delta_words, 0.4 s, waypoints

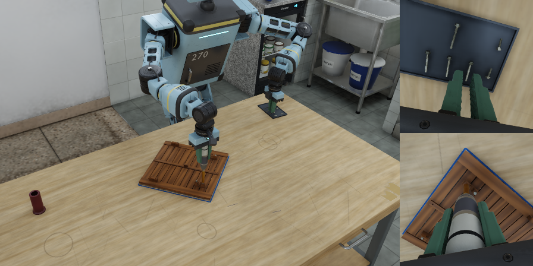R 39 972 1229, 1 100 0, -82 1 -57, 31. L 415 1113 1838, 0 100 0, 47 0 -88, 12. Base. Camera 1143, 1 57 82, 100 -3 0

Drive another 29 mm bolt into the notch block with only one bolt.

R right 1 away 2 tipaway 0 close 30 L right 0 B500500500
